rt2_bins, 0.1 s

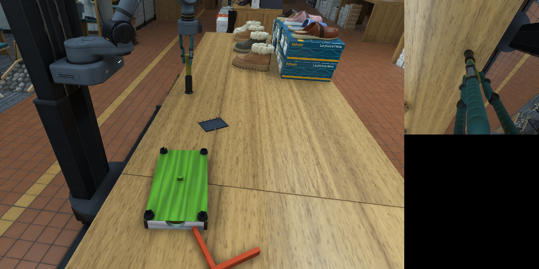R 448 301 183, 0 0 -100, -38 -92 0, 35. Base. Camera 695 -981 610, -11 82 -57, 99 14 2

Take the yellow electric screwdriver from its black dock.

0 128 128 128 128 128 128 206 128 128 128
